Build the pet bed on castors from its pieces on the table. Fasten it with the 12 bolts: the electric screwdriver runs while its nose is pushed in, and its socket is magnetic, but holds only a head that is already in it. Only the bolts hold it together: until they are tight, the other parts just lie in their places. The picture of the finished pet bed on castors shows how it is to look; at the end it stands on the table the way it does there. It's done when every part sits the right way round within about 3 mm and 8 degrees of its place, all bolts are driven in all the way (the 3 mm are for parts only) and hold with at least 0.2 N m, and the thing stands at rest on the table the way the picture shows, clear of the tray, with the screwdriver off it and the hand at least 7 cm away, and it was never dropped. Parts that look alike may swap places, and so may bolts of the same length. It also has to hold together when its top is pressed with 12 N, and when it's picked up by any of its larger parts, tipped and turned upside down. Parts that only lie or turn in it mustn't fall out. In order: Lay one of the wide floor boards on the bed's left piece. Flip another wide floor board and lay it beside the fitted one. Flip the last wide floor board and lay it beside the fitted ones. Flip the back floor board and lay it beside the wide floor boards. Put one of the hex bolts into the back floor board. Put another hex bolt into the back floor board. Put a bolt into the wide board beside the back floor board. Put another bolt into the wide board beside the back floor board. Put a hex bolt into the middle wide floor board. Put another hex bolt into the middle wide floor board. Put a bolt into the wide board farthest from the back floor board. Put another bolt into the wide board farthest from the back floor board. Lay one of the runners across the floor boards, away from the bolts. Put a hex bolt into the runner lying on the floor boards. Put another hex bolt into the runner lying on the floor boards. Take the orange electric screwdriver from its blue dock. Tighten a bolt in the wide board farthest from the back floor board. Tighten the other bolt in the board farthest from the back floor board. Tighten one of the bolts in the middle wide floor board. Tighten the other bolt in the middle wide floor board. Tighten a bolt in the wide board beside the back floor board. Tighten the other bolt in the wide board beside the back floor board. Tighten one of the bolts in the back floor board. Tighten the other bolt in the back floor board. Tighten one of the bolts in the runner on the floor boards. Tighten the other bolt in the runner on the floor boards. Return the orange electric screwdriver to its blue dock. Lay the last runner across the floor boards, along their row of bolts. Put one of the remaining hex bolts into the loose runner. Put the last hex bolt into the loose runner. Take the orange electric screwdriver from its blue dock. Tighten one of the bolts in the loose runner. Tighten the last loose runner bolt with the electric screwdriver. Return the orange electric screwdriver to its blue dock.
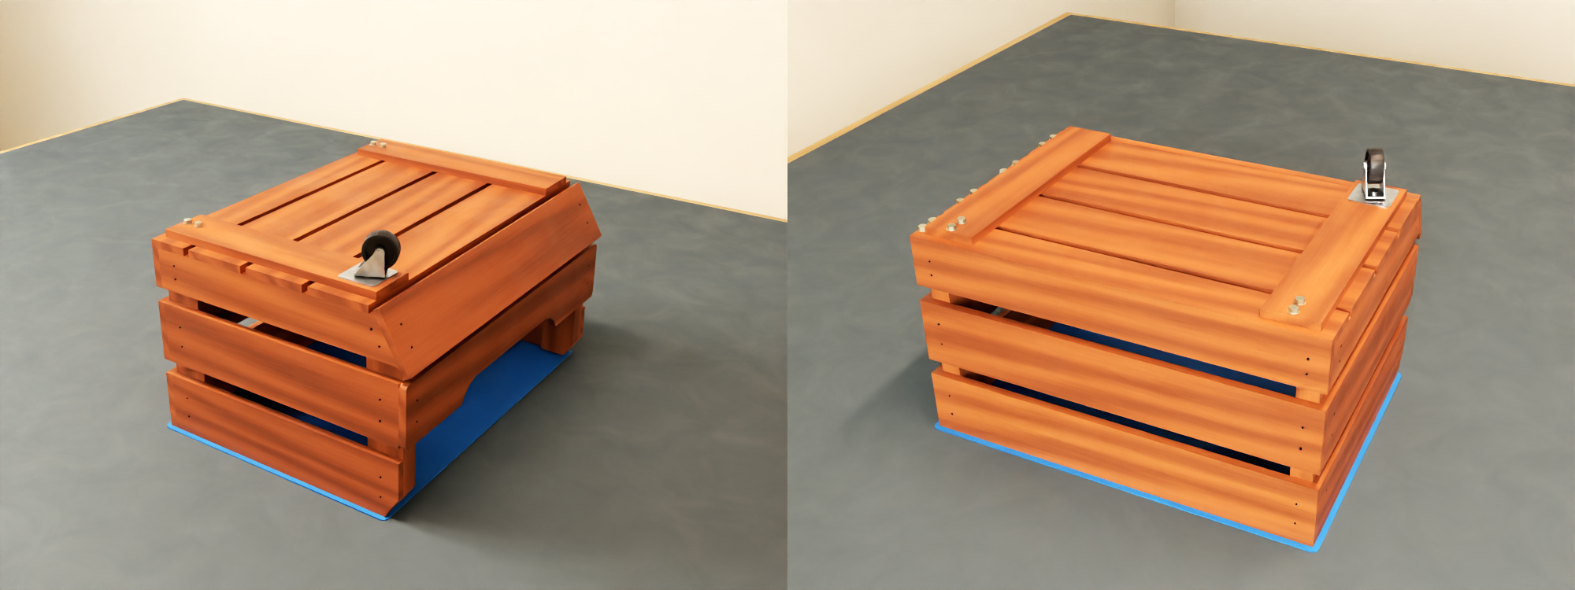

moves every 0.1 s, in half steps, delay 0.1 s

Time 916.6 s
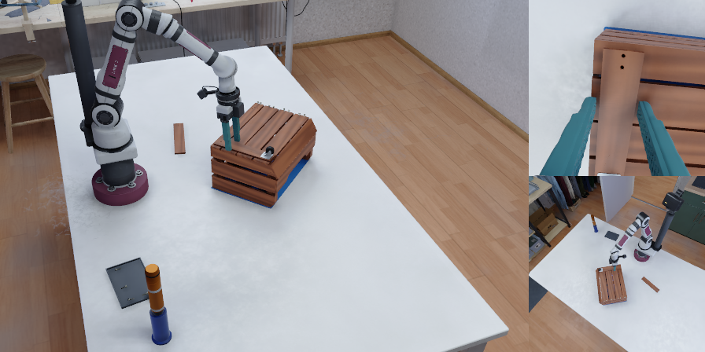C538 R482746605507600496545500590042

R467482438503470502500
R458492418502470504484
R450504409502474504500
R444512407502476504493
R439520410502476504500
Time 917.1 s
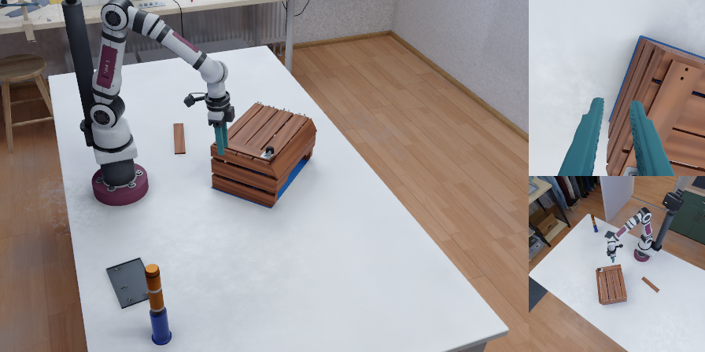C538 R475742589507600501523497597026

R436524410500478503492
R435526412500480503500
R434528416499480504500
R431530419499480504500
R431532419499480504500
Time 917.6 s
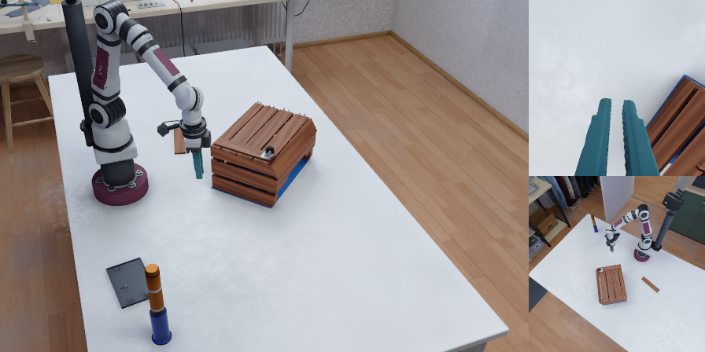C538 R457749564505600506502494600011

R431534419499480504500
R432538422499482504500
R432540422499482504500
R430540424500480503500
R426542426500480503500
